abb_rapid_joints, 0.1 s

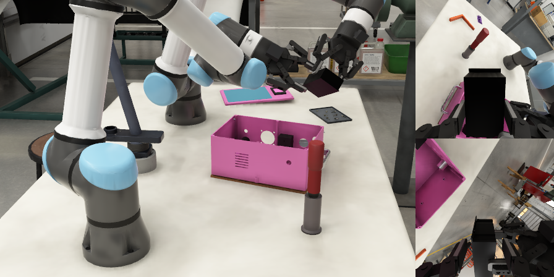R joints 51 15 115 174 140 88, 468 6 284, 88 -13 -45, 44 58 69, 57. L joints 15 20 79 77 48 -67, 524 -6 296, -44 -58 -69, -80 -9 59, 57. Camera 427 -1422 690, -14 91 -38, 99 15 -2
T_ROB_R: MoveAbsJ [51.3,14.8,115.1,174.3,140.5,88.3], vmax, fine, tool0;
T_ROB_R: g_MoveTo 56.6;
T_ROB_L: MoveAbsJ [14.5,20.1,79.3,76.8,47.8,-67.4], vmax, fine, tool0;
T_ROB_L: g_MoveTo 57.5;

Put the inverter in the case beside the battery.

T_ROB_R: MoveAbsJ [53.2,11.7,116.0,170.3,141.3,90.1], vmax, fine, tool0;
T_ROB_R: g_MoveTo 50.6;
T_ROB_L: MoveAbsJ [14.4,20.1,79.1,76.5,47.7,-67.6], vmax, fine, tool0;
T_ROB_L: g_MoveTo 44.4;
